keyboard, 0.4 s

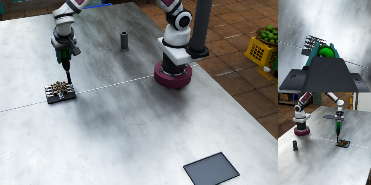R -300 576 921, -23 89 39, 82 -3 57, 31. Camera 728, 0 63 77, 100 0 0

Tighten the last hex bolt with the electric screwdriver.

> a2 s1 q6 l1 x31
